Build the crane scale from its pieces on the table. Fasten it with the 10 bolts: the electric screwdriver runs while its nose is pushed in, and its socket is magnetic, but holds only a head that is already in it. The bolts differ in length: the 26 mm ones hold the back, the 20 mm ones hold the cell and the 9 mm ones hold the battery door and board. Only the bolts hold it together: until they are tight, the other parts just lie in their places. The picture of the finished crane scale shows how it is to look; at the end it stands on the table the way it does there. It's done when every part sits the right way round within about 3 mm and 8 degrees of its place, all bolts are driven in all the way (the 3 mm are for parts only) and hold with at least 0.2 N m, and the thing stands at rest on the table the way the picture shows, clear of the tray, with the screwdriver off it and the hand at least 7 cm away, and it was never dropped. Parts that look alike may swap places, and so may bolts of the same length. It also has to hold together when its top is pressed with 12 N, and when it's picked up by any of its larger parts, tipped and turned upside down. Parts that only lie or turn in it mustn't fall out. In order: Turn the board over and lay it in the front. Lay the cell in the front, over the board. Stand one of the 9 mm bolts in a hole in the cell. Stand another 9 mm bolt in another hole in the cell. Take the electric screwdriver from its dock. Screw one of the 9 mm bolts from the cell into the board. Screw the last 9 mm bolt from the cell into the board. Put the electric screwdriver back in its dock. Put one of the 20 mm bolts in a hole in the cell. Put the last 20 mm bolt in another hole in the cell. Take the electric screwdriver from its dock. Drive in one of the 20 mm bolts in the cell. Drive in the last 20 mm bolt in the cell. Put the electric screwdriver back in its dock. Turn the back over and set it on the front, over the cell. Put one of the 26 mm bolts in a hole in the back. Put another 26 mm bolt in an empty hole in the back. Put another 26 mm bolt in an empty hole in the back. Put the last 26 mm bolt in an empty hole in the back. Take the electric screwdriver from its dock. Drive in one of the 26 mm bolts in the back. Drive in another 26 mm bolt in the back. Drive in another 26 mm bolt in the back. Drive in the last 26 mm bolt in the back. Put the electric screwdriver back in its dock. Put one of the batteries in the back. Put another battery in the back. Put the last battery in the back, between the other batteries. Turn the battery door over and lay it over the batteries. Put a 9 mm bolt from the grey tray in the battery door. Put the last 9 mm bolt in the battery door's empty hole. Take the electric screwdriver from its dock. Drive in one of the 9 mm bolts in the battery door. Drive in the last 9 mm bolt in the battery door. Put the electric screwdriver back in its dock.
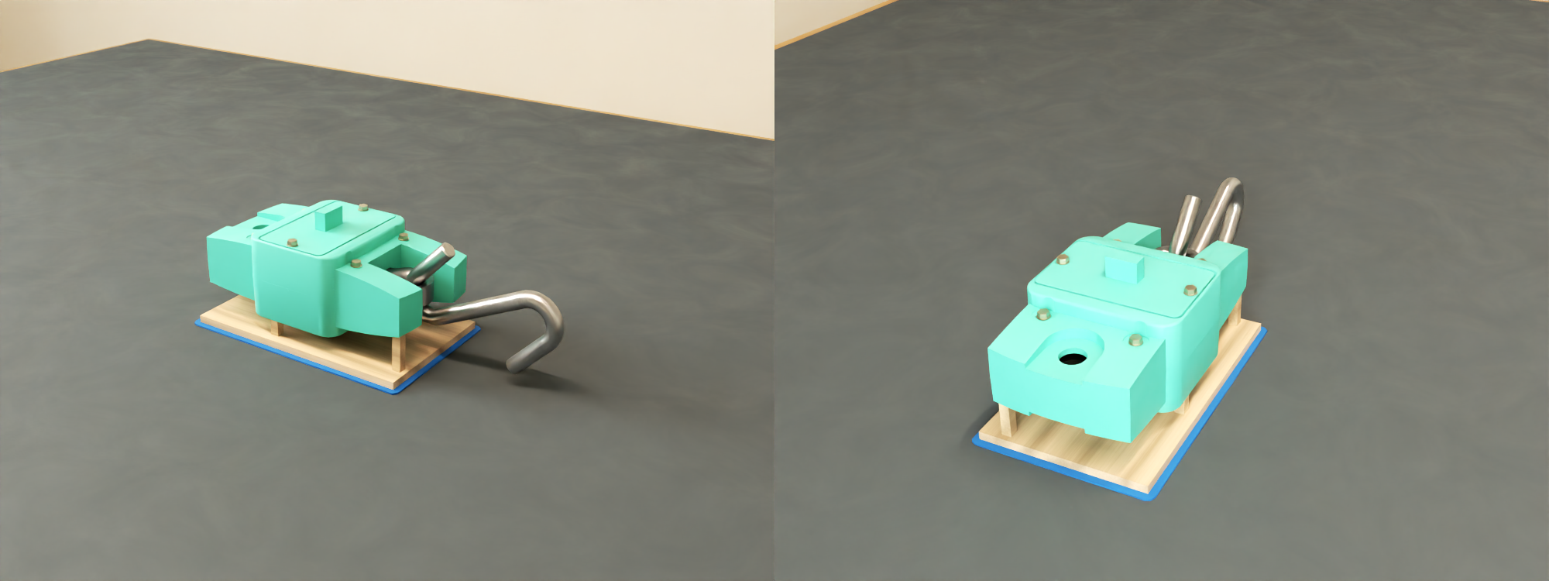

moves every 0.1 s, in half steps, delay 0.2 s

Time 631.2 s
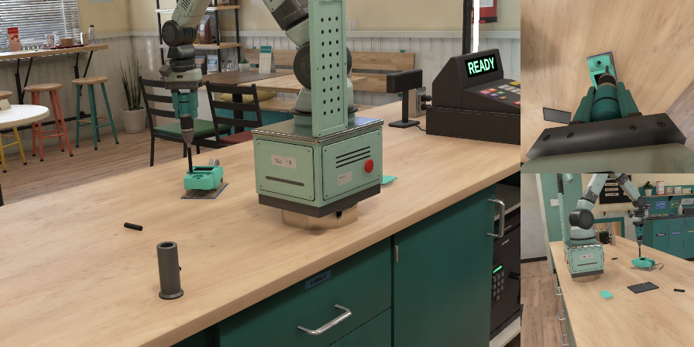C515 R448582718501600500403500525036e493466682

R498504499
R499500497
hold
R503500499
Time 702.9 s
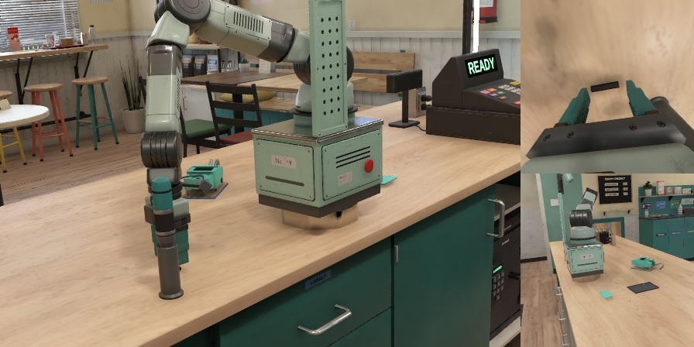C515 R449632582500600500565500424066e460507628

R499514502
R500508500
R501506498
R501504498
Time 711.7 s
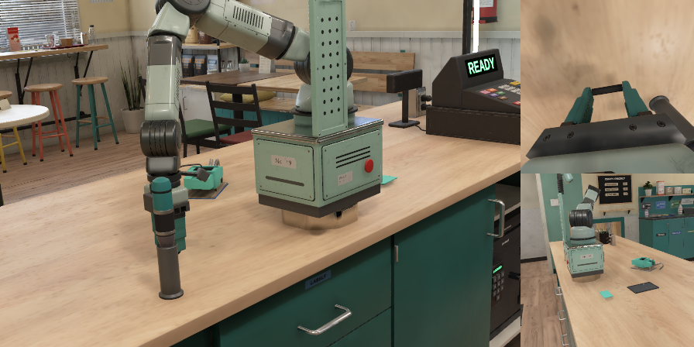C515 R449627586500600500567500426053e460502633

R499472602500488500500
R499476602502488501500
R499478602503486499500
R499482602501486498500
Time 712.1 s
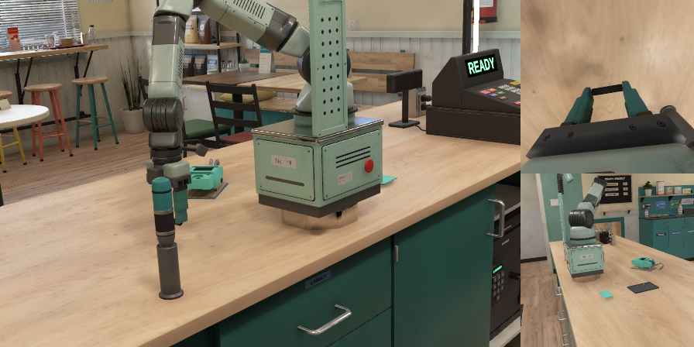C515 R448618610500600500574500433053e463492650

R499484602500488500500e521478584
R500482606500488500500
R503484603500486500500
R506486606500486500500
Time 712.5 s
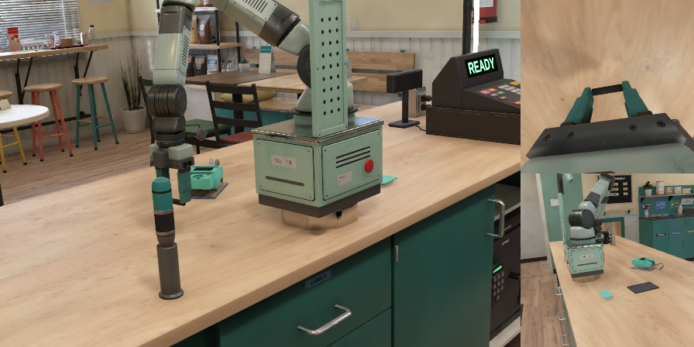C515 R447614629500600500580500440053e467486667

R507490603502488501500
R509488605503488499500
R509488603501486498500
R508488601500486500500
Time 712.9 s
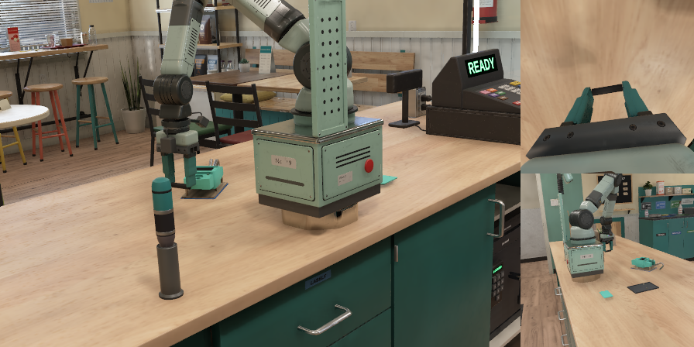C515 R449611655500600500586500449053e474482684

R509488603500488500500
R509486603502488501500
R508488607502486501500
R510492606500486500500
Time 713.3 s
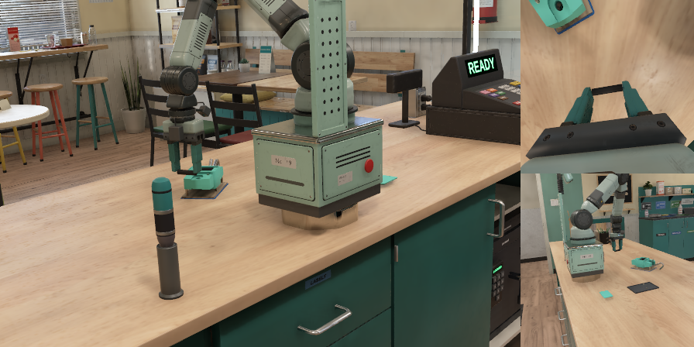C515 R451608677500600500591500458053e484480699

R513496605500486500500e558516568
R510500601500486500500
R508502601500486500500
R511508593500488500500
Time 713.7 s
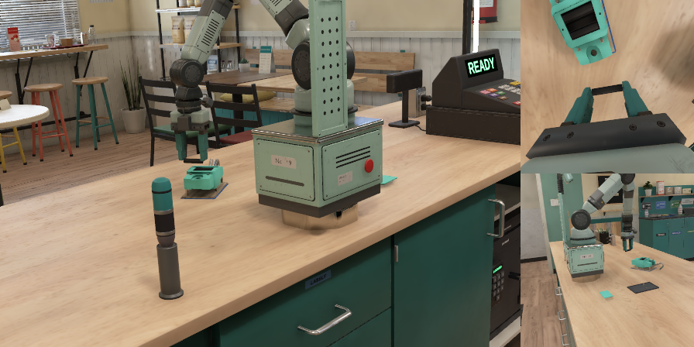C515 R453606700500600500595500468053e497481714

R514514586502488501500
R512520572502490501500
R510528559501492498500
R506532536
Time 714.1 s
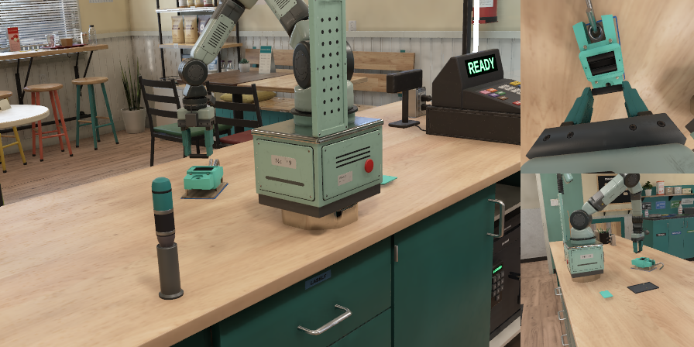C515 R455609719500600500597500477053e506486725

R501532520502498501500
R500526506
R499516502
R498508499
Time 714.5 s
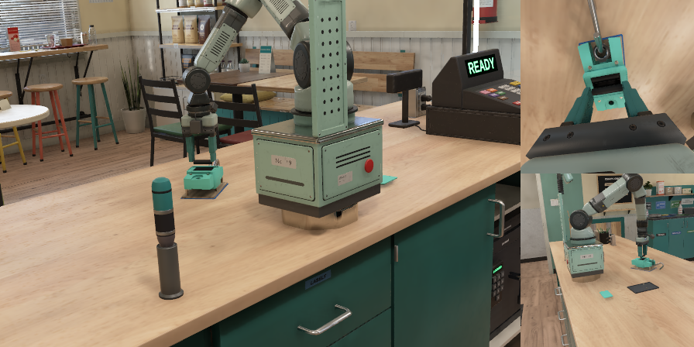C515 R456615726500600500598500480053e507493730

hold
hold
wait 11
R501504498
R501508498
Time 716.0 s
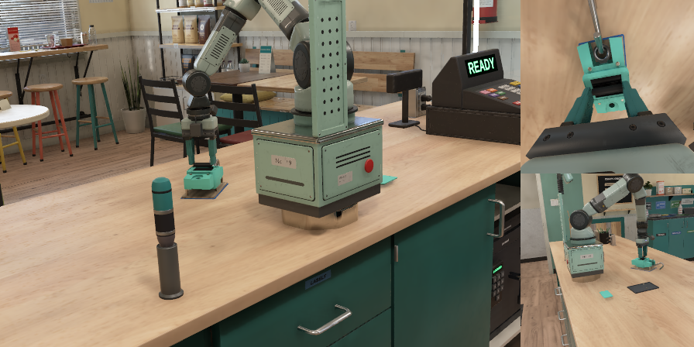C515 R456617726500600500598500480053e506494730

R502512501
R502512501
R500510500
R500506500
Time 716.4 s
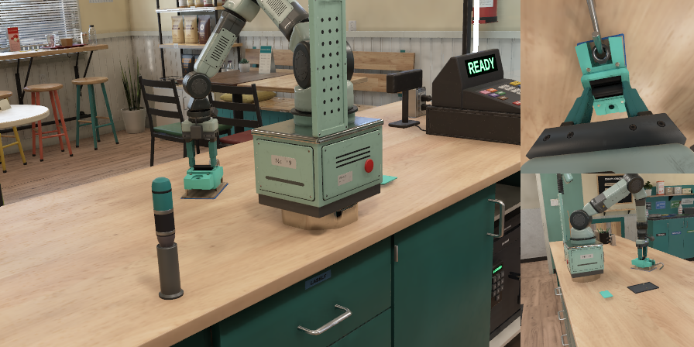C515 R456618726500600500598500480053e505495730

R500504500
R500504500
hold
hold
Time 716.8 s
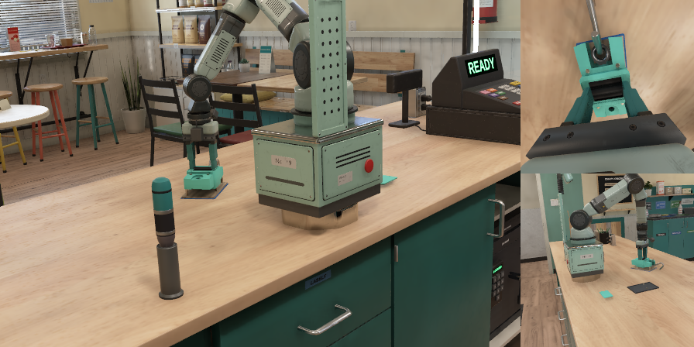C515 R456620726500600500598500480053e504496731

R500502500
hold
hold
hold
hold
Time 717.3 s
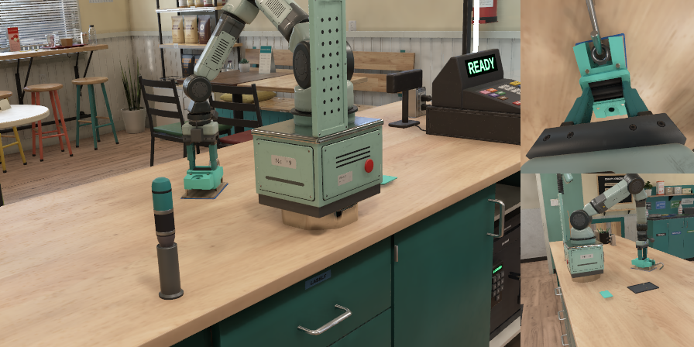C515 R456621726500600500598500480053e504496731

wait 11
R500502500500500500514
R500502500500500500504
hold
hold
hold
hold
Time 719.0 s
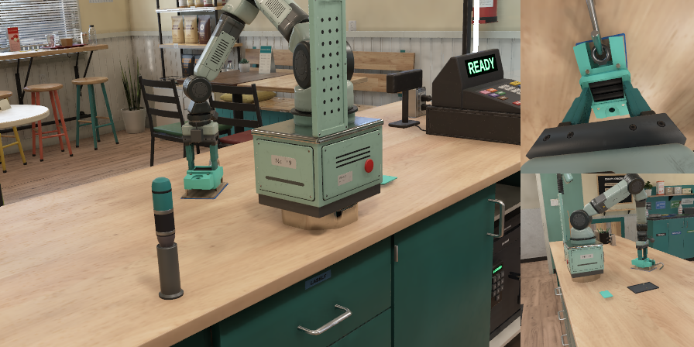C515 R456621726500600500598500480057e504496731

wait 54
R500494500
R502486501
R506476502
R515468505497502501500
R536462513494504504505
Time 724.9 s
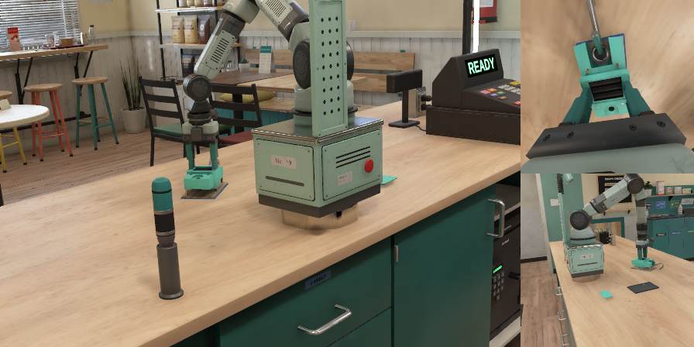C515 R456619726500600500598500480057e504495730

R563468521491508507500e588476515
R583476528488510509500
R592484529488510509497
R594492528487510508500
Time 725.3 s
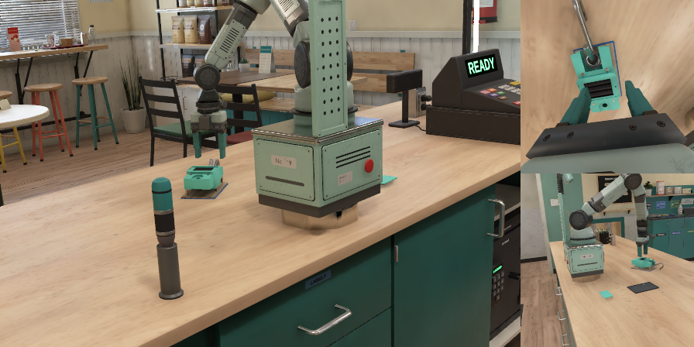C515 R464612729497600497597502477062e516490731

R596496524487510508500
R597498520487510508500
R601498515487510508500
R603500510487510508500
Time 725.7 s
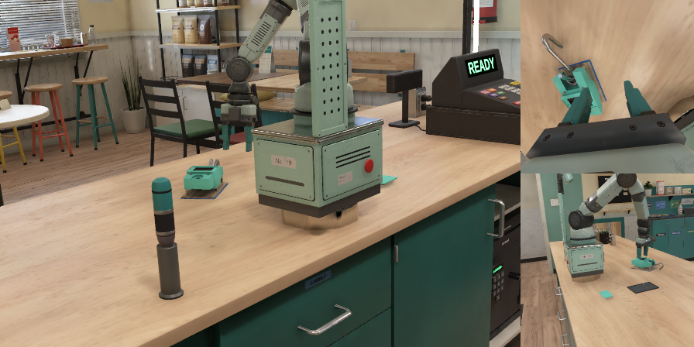C515 R484610735490599488595505469059e540489734

R604500508487510508500
R602502505487510508500e624530470
R601504503485510507500
R599508502485510507500
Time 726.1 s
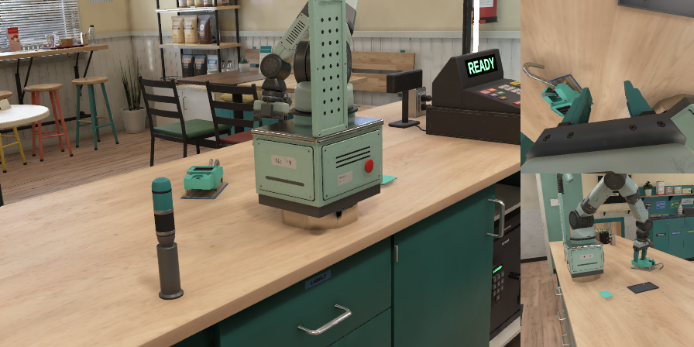C515 R505610737483596479592508461059e566492731

R603508499485510507500
R600508494487510506500
R599506491487510506500
R598506489485510505500
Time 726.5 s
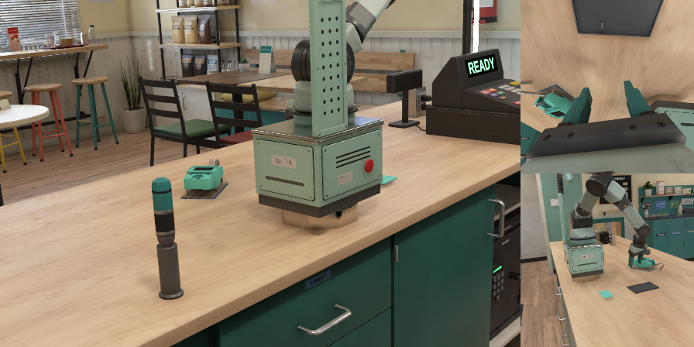C515 R528611738475592470588509453059e590499722

R602508488483508505500
R602510484483508507500
R600510481483510507500
R596512482483508505500
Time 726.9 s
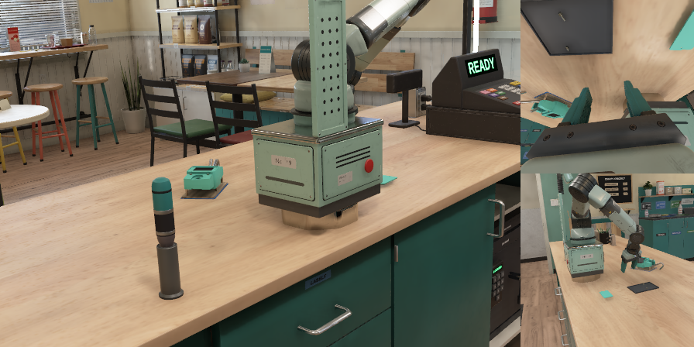C515 R549612736469587463584507447059e605505711

R593518478483508505500
R591524473485508505500e535542468
R583530471485508505500
R569532474486506503500
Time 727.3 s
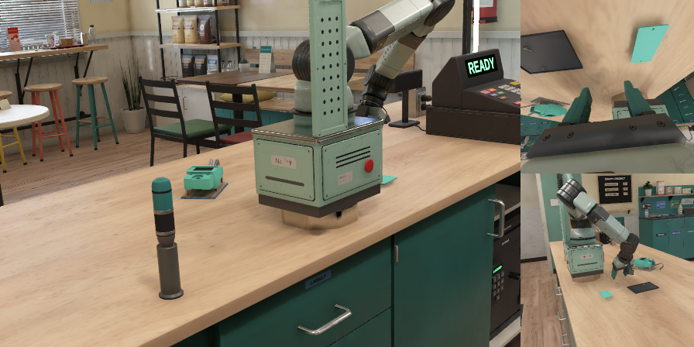C515 R570615732462580455580504440059e614511703

R558536476489504502500
R540536483493504502500
R522538491496502501500
R508532496
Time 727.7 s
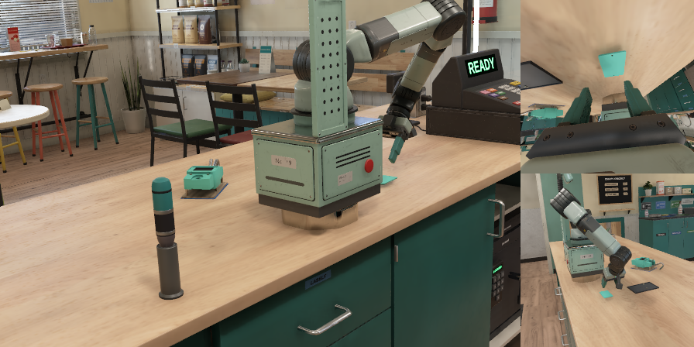C515 R584621727457575449577501436059e619521698

R503524499
R502514501
hold
hold
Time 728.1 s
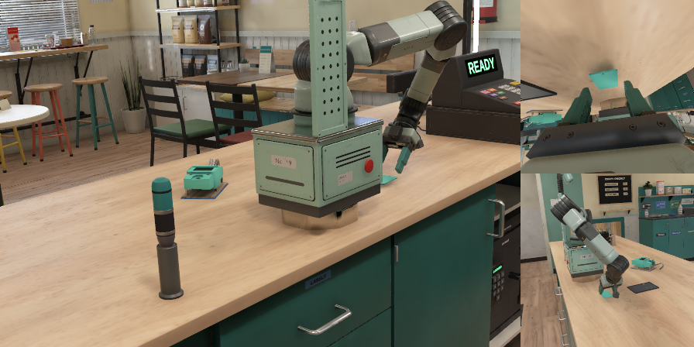C515 R589628725455573448576500435059e620527699

hold
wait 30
R500506500
R500514500
R500520500
